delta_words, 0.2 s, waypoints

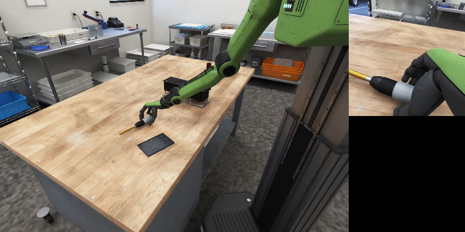R -156 586 874, -40 88 -26, -76 -15 63, 46, tips 15 14 124, 24 76 125, 6 75 125, -10 40 66. Base. Camera 606, 0 54 84, 100 0 0

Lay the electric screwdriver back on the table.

R up 2 tipaway 0 open 10t499493500i500504500m500504500r500500506 B500500500
